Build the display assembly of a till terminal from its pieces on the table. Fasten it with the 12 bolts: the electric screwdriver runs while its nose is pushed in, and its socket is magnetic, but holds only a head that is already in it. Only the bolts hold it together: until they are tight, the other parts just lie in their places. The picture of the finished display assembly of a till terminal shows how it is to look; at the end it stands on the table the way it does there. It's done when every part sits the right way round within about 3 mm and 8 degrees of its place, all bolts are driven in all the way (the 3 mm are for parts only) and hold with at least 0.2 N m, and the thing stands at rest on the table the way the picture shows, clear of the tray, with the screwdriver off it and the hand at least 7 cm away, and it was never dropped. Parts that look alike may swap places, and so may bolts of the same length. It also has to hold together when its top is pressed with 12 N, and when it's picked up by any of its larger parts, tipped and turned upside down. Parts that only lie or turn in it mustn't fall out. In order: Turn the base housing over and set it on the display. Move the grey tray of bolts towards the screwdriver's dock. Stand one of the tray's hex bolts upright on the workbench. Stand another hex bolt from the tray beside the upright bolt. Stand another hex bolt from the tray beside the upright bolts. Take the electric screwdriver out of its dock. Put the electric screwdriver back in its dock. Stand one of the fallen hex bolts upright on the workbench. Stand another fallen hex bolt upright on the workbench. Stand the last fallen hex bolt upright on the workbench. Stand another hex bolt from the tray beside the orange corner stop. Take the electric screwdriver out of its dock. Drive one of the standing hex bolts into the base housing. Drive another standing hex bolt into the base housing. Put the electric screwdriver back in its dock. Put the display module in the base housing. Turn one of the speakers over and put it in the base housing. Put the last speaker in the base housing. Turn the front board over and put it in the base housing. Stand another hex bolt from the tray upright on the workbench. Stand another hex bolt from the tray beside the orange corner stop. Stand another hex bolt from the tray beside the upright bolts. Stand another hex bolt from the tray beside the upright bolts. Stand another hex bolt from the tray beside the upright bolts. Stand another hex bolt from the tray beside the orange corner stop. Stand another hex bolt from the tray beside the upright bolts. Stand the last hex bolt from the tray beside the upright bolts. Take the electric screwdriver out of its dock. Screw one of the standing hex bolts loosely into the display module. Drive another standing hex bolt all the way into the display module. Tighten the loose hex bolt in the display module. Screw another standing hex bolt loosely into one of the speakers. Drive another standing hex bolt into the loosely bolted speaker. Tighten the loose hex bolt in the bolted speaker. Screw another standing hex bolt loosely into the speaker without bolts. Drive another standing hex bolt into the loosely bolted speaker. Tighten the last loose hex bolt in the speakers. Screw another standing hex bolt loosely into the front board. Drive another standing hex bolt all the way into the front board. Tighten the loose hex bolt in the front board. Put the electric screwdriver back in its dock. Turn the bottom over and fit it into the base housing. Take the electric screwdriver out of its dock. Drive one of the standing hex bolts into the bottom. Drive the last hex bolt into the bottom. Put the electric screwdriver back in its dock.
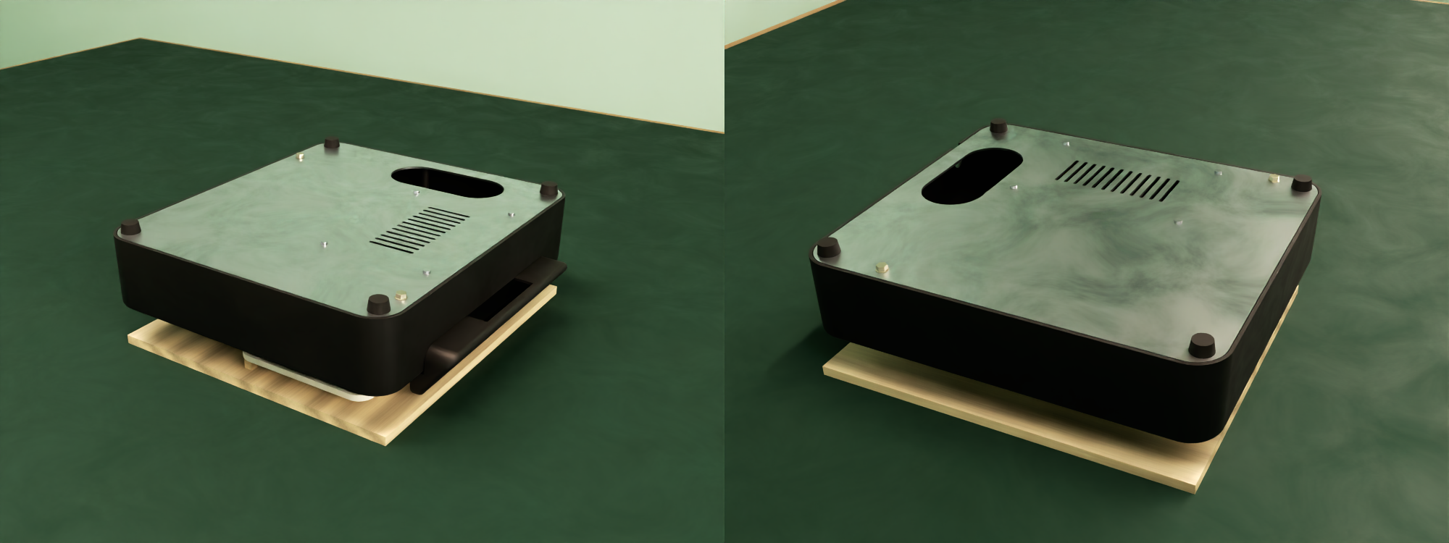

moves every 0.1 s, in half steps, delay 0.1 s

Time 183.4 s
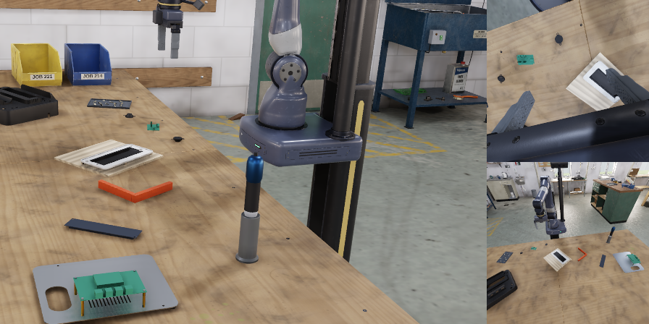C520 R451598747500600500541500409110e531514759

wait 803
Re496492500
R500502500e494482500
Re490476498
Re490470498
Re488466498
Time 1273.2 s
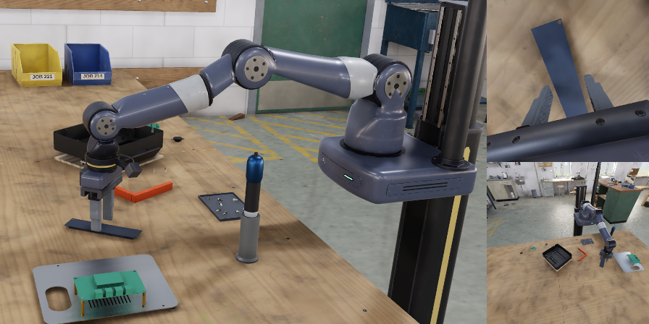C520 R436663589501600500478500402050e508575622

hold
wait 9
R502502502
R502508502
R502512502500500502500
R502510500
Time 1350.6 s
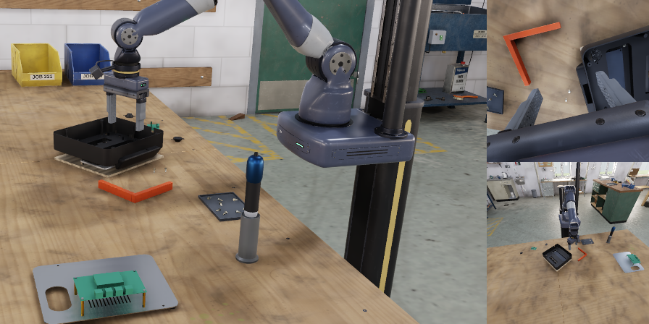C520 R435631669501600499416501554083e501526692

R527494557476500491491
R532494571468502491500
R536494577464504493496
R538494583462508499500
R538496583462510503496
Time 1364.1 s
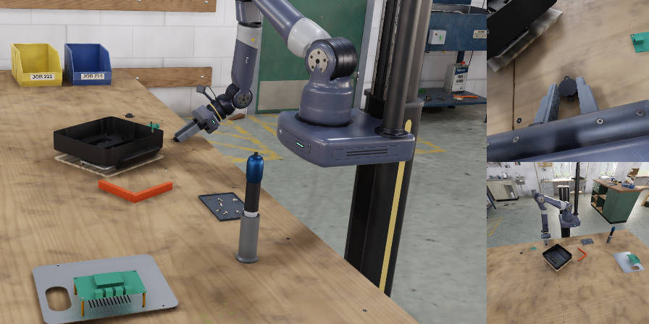C520 R460665756423557472466500594028e506547771

R502500500502500500497
R500500498500500500500
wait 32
R500500500500500500497
R500500500500500500497
R500494498
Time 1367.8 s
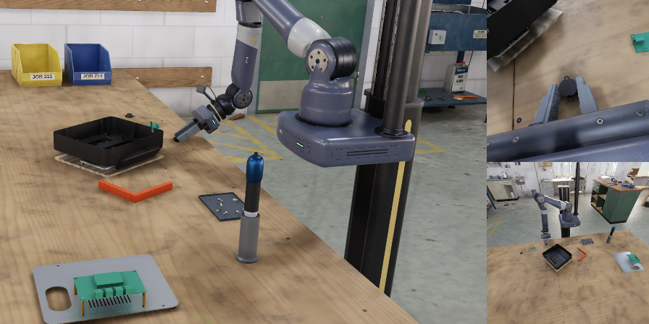C520 R460665756423557472466500594028e506547771

R500488498
R498480498504496502497
R496476500508492504497
R494476502516484510497
R488480506524474517497
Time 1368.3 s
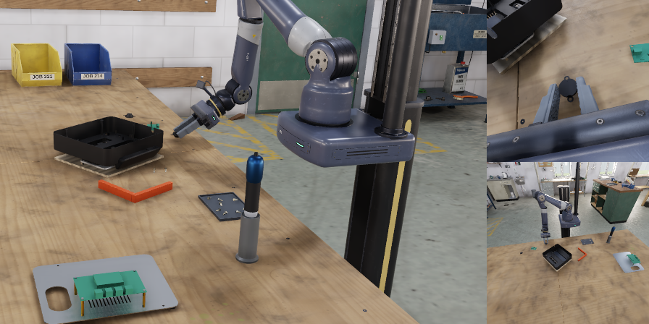C520 R459661756423557471463497593028e507543770

R484488508532466521500
R482494510535462523500
R480496510539460527500
R482496508539460527500
R482496508539460527500
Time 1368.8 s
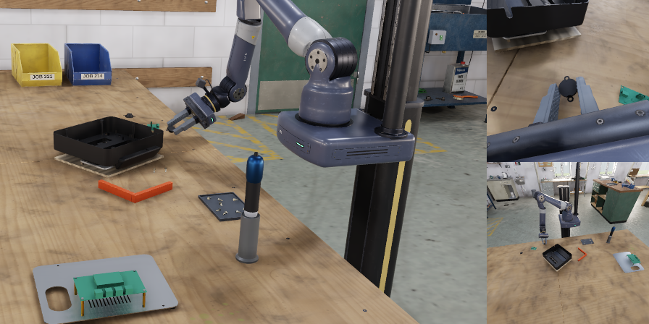C520 R454658758423551462439457566028e508544771

R482496508537462527500
R480496506537462529500
R480494506539462529500
R480494506539462529500
R480494506539462531500
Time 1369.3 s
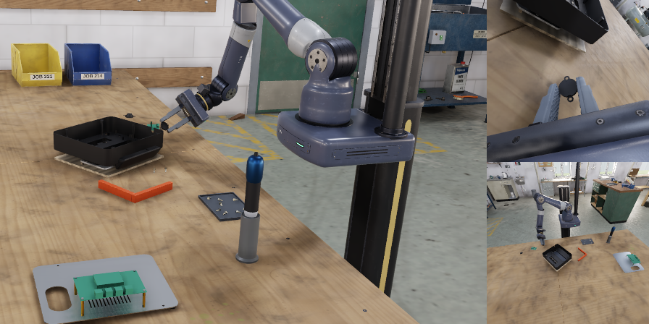C520 R449657760426547452439424520028e507547773

R482496506539460531500
R484496506537462531500
R484498508537462531500
R484498508537462531500
R484498508537462531500
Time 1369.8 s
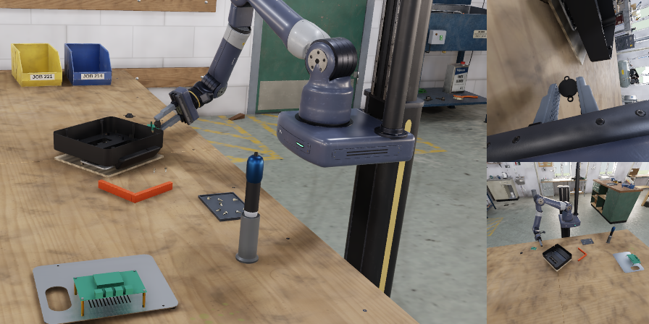C520 R444656762432545442466411470028e506551774

R484498506537462533500
R484498506537460533500
R484498508535460533500
R486498508535462533500
R486500508535462533500
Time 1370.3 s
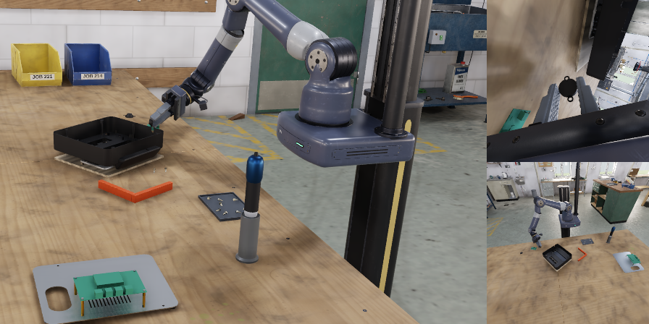C520 R439656764441547435511425435028e504554774

R486498506533460531500
R486498508533460531500
R486498508533460533500
R486500508533458533500
R486500508533458533500
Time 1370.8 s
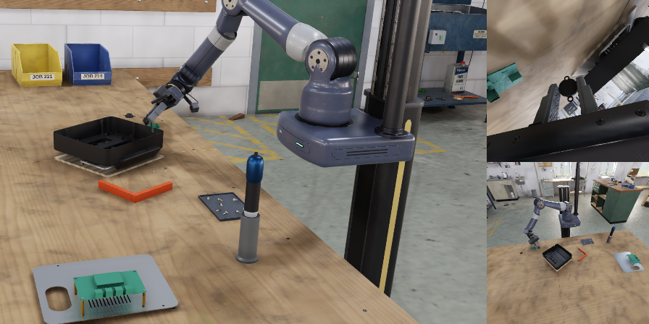C520 R435656767452553430557458429028e502558773

R484500508531460533500
R484502506529462531500
R486508506525466525500
R492514504518476516500
R496518502510484512500
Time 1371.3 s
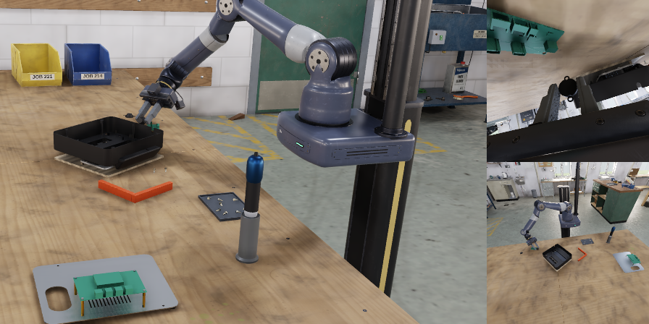C520 R431657769461560430585493447028e499562771

R498516500506492506500
R498512500
R500506500
hold
hold
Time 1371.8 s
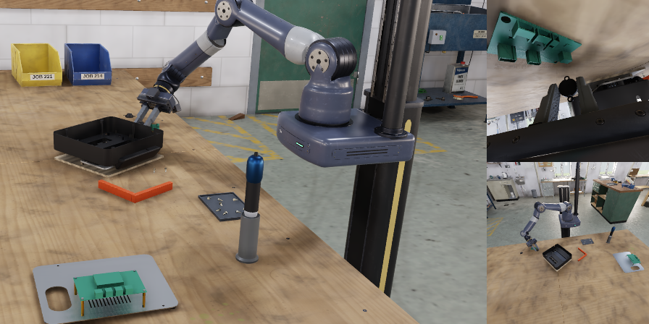C520 R430661769464562430589500454028e497566771

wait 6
R500502498
R502506500
R502508500
R502508502504500500500
R504510506512500496500
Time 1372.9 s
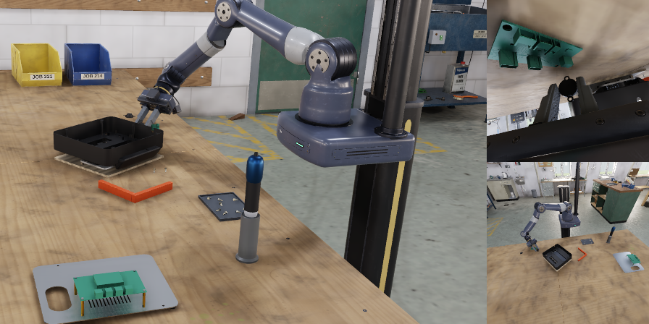C520 R430663769464562430589500454028e497567772

R506510506518500490500
R504508504524500487500
R504506500528500487500
R502506500528500485500
R502504498528500485500
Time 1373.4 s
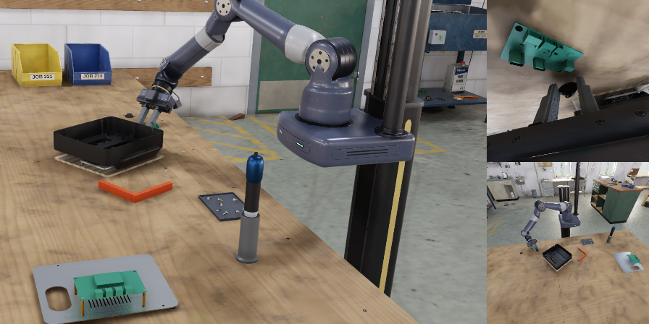C520 R431665771469576443589501453028e496561768

R502502500530498485500
R502502500530498485500
R502502500528500485500
R502502500528500485500
R502500500528500485500
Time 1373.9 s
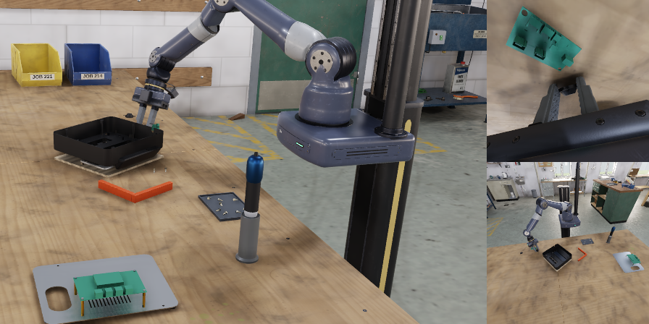C520 R431666772482592465589500454028e493553759

R502502500528500485500
R502502500528500487500
R502502500526500487500
R502502500520500490500
R502502500514500494500
